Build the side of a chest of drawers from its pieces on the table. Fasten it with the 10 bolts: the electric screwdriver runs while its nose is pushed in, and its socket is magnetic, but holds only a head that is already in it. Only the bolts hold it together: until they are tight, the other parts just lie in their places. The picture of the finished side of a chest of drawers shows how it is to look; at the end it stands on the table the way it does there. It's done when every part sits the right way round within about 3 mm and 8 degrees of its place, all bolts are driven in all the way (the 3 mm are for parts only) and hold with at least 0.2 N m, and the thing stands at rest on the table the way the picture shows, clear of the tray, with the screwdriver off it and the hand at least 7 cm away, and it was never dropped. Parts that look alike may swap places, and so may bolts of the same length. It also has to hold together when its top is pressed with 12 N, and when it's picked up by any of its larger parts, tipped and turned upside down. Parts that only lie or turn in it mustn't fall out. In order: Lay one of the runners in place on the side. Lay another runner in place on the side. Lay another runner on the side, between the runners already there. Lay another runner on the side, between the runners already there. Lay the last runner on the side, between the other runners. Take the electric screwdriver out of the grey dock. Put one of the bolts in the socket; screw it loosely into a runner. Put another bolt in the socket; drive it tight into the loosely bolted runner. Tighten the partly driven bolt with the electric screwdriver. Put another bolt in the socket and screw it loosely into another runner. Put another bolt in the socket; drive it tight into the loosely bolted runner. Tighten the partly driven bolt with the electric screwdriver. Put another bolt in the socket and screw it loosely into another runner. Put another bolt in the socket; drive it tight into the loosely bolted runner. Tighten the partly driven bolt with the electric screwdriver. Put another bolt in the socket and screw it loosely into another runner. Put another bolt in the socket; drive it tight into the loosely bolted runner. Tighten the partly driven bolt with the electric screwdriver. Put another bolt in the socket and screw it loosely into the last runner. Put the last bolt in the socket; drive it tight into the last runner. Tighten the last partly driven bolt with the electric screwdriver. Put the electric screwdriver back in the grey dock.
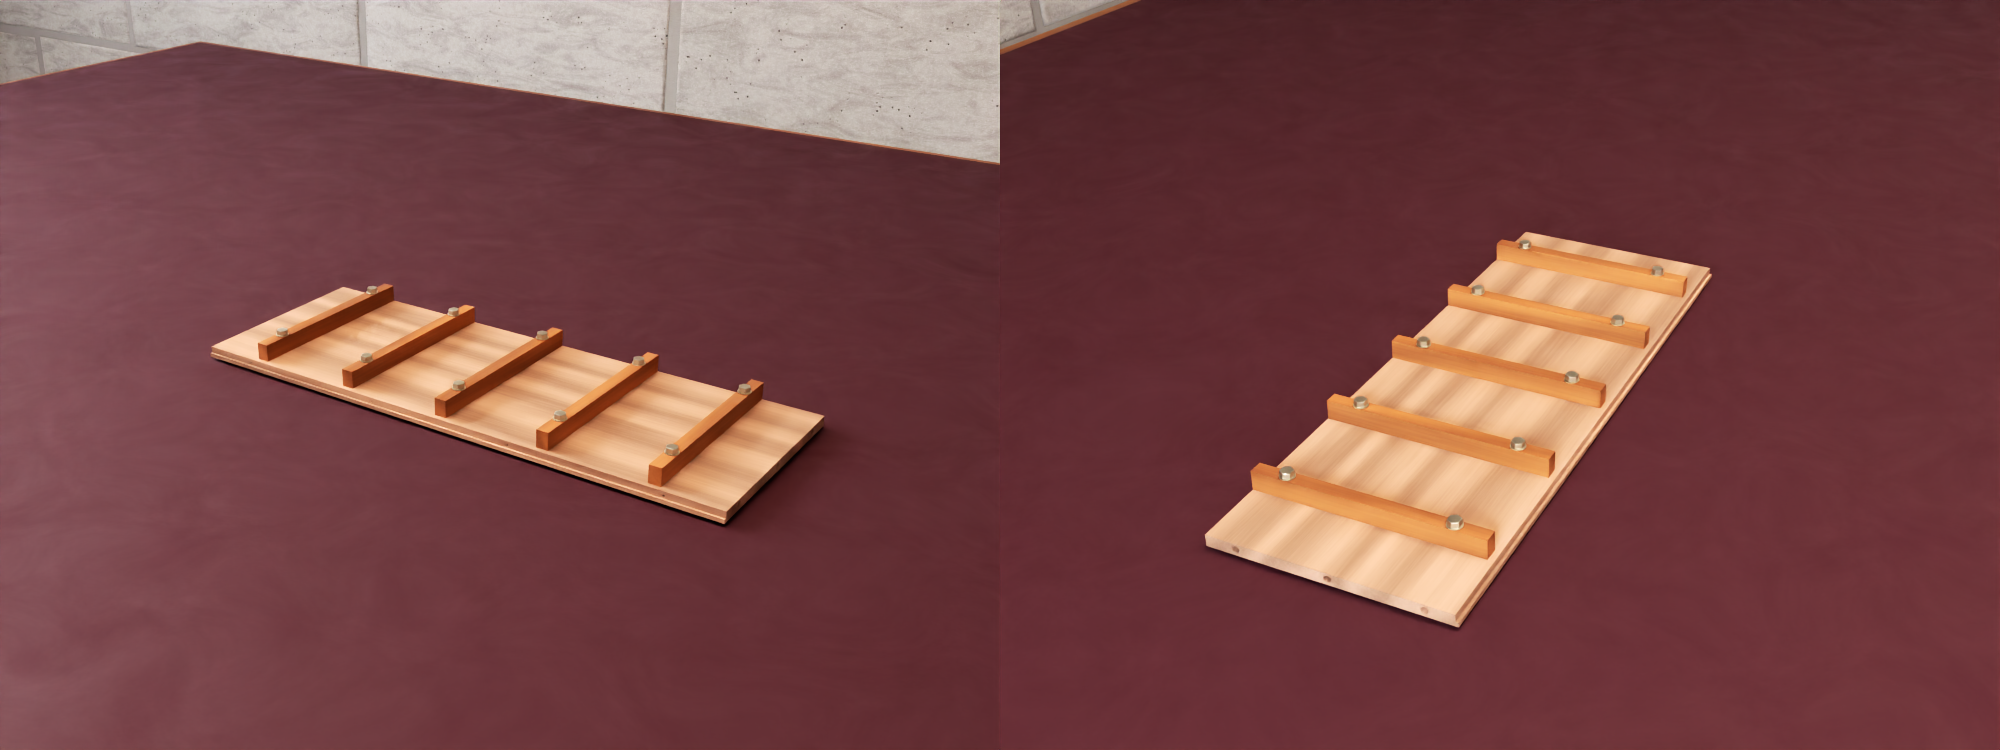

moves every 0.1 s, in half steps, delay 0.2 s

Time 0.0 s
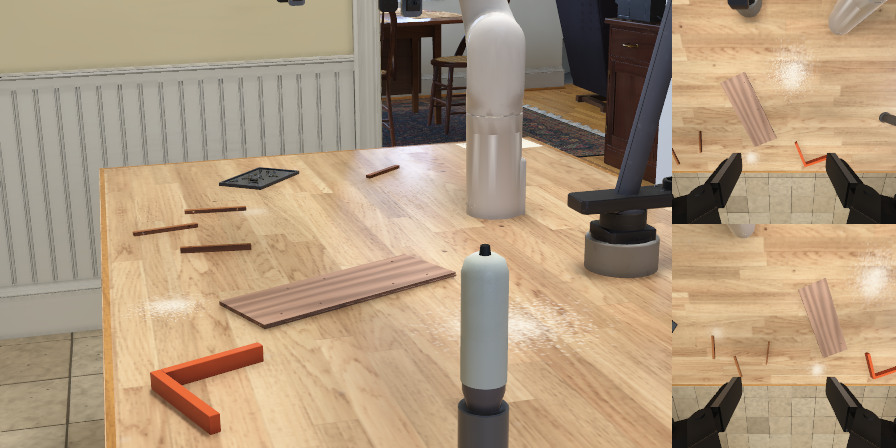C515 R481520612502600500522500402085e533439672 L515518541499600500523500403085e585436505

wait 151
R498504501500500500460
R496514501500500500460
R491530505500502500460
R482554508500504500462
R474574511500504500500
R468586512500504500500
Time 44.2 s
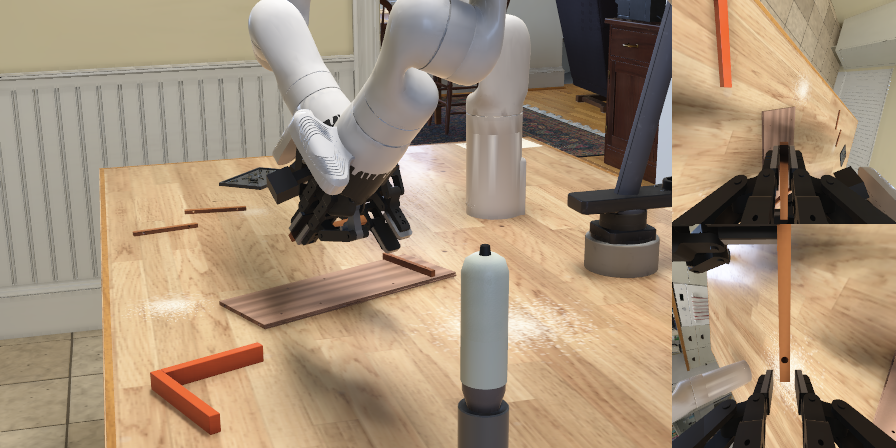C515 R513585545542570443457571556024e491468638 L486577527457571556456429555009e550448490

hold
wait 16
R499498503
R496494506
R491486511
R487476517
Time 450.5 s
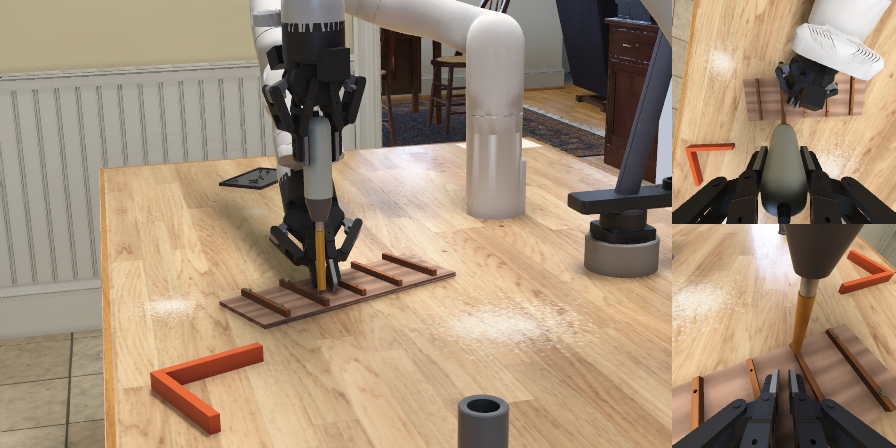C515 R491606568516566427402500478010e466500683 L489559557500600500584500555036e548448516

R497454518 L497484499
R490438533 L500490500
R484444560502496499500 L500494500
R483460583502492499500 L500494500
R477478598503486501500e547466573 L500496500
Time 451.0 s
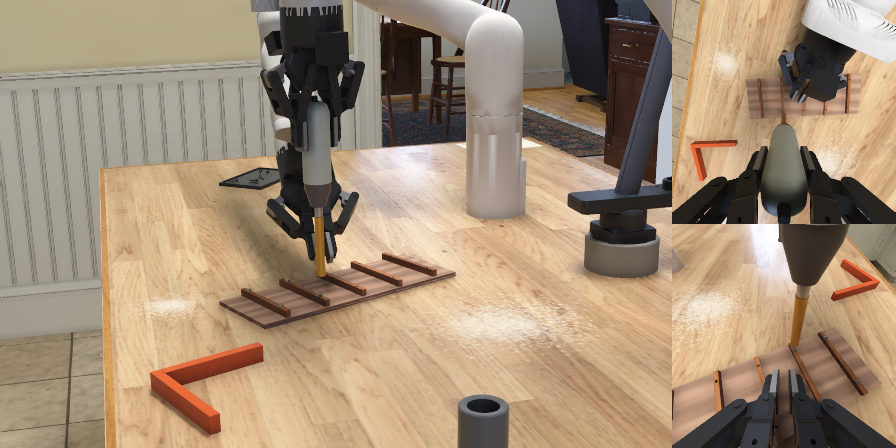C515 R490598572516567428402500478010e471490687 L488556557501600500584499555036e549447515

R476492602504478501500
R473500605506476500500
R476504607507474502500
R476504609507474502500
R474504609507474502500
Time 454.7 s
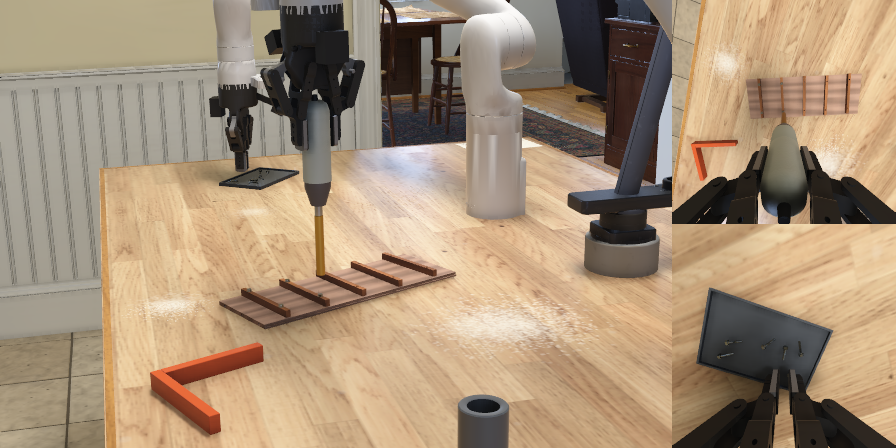C515 R449602737502600500484500401010e516481741 L489555557501600500584500555036e550447515

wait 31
R500500500501500502500
R502500499500500506500
R504502501502500512500
R508504499504502520500
R510506499504502526500
R515504501505502528500e560476510
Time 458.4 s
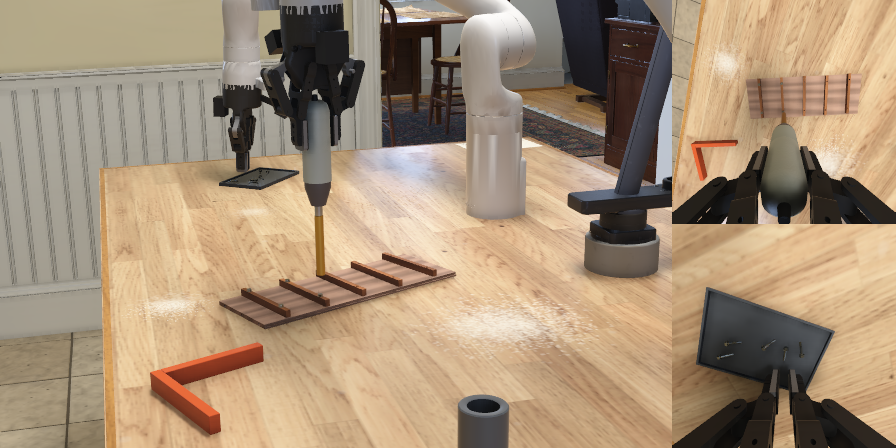C515 R449603737498600500484500401010e519479742 L489555557501600500584500555036e550447515

R515504499505502530500
R511506496505500528500e538476494
R509506495503500522500
R508510498500500513500
R501510497
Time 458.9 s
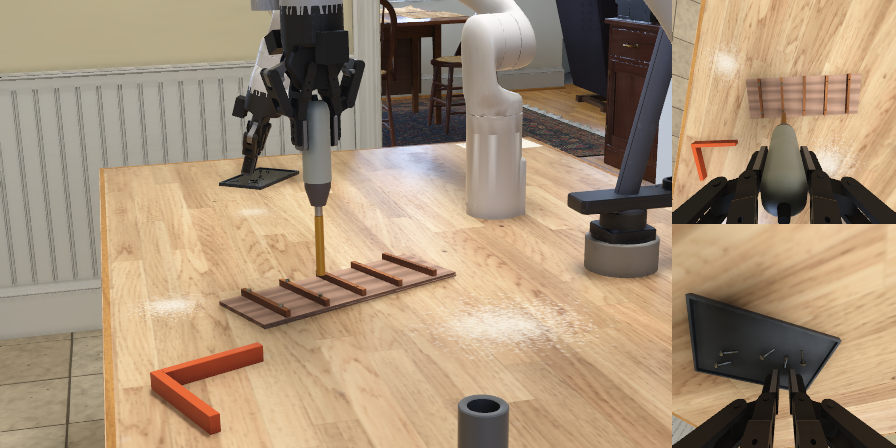C515 R452604737473596505483501402010e531473741 L489555557501600500584500555036e550447515

R502512499
R499508498
R500508500
hold
R501504502500500500495
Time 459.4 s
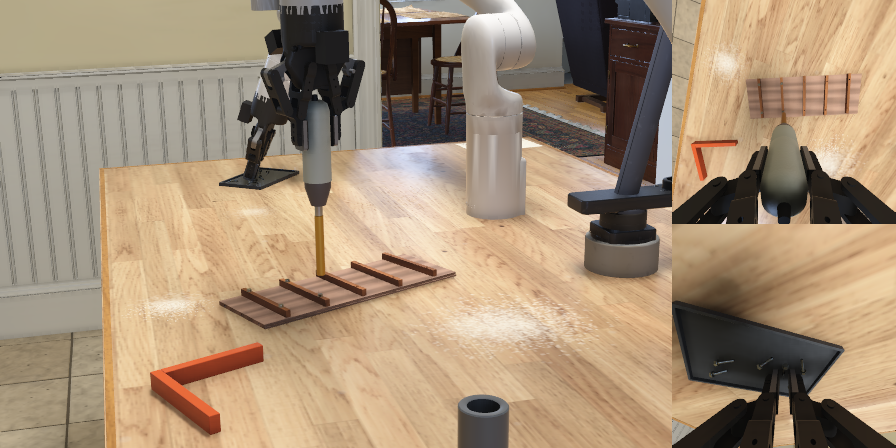C515 R453607737468595505483500402010e531472741 L489555557501600500584500555036e550447515

R501504502500500500495
R501504502500502500495
hold
hold
hold
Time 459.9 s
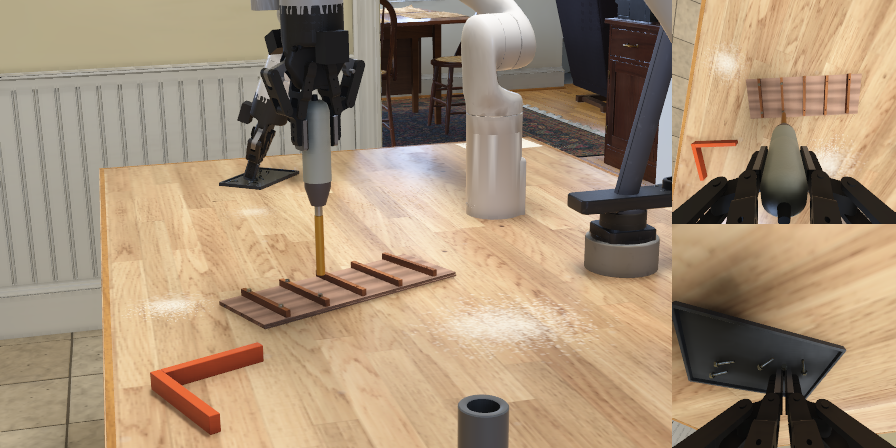C515 R453607737468595506482500402002e530472740 L489555557501600500584500555036e550447515

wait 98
R500498500
R500486500
R499466498
R501444496501500497500
R503440478499500490500
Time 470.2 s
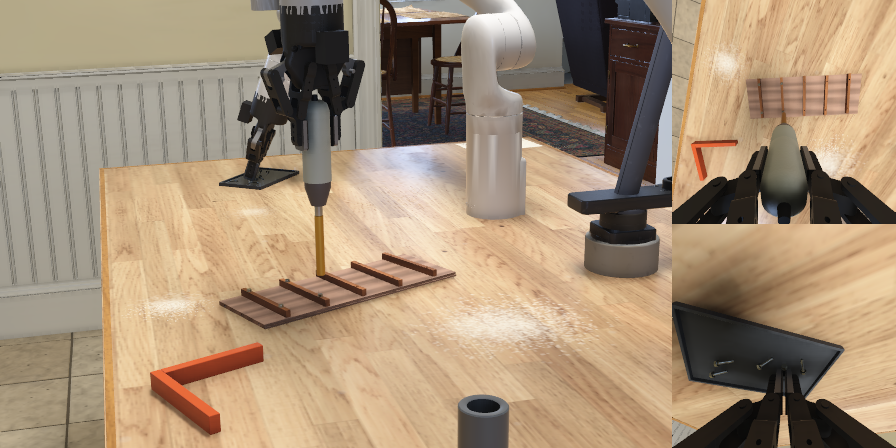C515 R453606737468595505482500402002e531471740 L489555557501600500584500555036e550447515

R506456454496500480500
R509476430493500473500
R510492415493500466500
R513498410493500465500
R513504405492500463500
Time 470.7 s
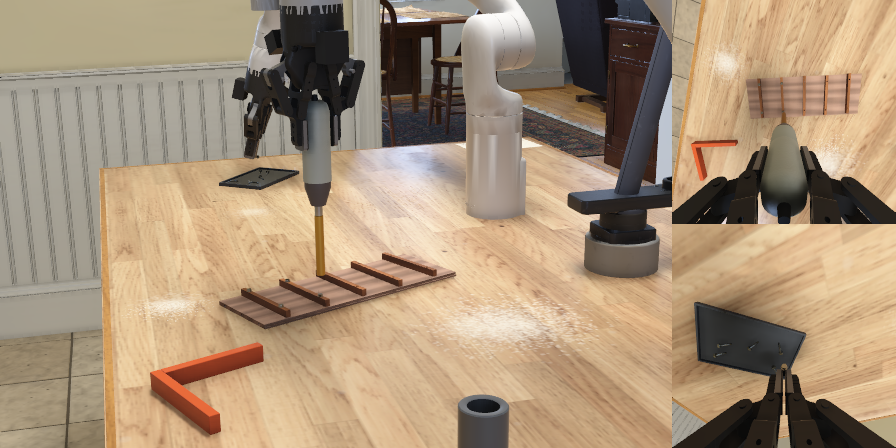C515 R454595730477597504482500402002e533467737 L489555557501600500584500555036e550447515

R514504407494502462500
R513504405494502462500
R514502407492502463500
R514502407491500461500
R514502407491500461500
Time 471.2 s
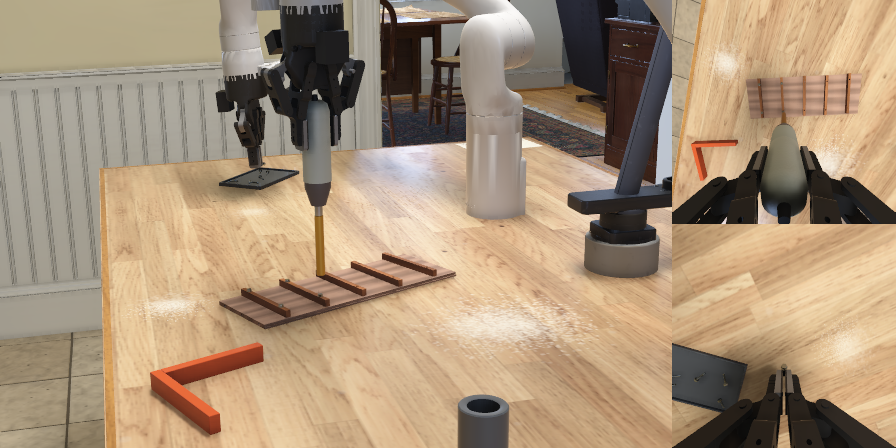C515 R458594706509600498481500402002e512471729 L489555557501600500584500555036e550447515

R516502407492500463500
R517502408492502463500
R516502407492502463500
R514502407492500463500 L500498500500498500500
R513502405492500463500 L501496502500494500500
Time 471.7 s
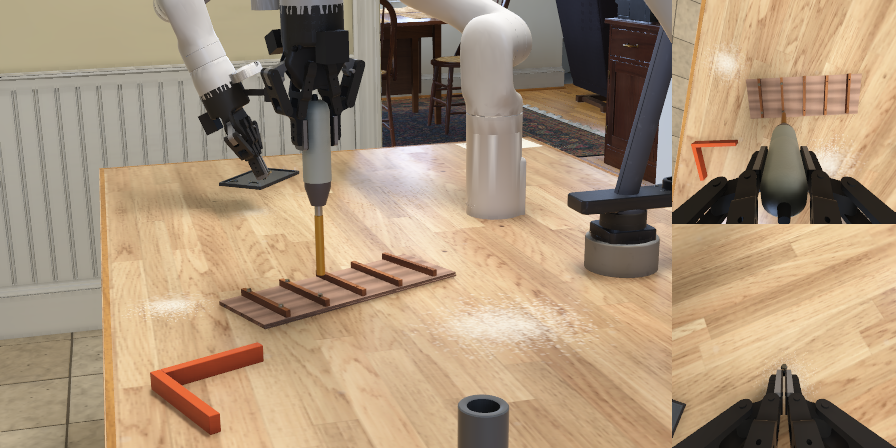C515 R463594679545589490479499402002e489484719 L489555557501600500584500555036e550447515

R513502405493502465500 L503494503500486500500
R513502403495502470500 L506490504500478500500
R512504400494502477500 L508488506500472500500
R511504398496502482500 L509486510501468502500
R513502399498504486500 L511486509498464501500
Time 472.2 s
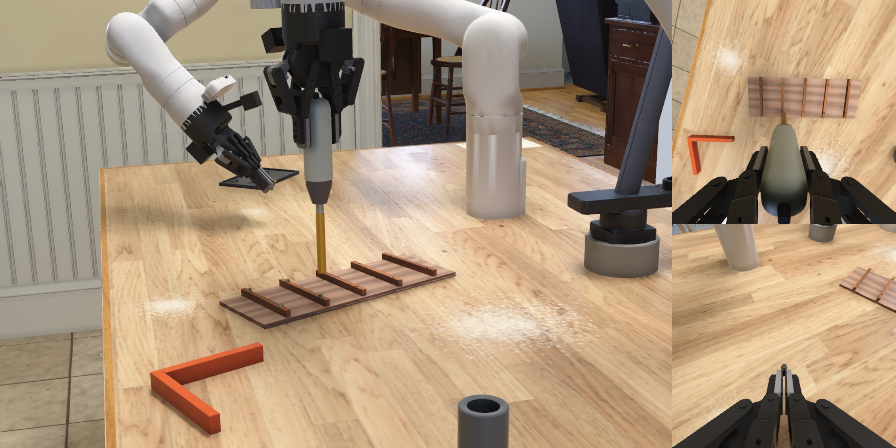C515 R466594654570570484478500402002e471501704 L489555557501600500578500563036e550447516

R513500397496504489500 L511486507498464501500
R513502397496504489500 L509488508500464500500
R515500396497504490500 L509486508500464500500
R515498398497504490500 L511486509500464500500
R513498397497504490500 L509486508500464500500
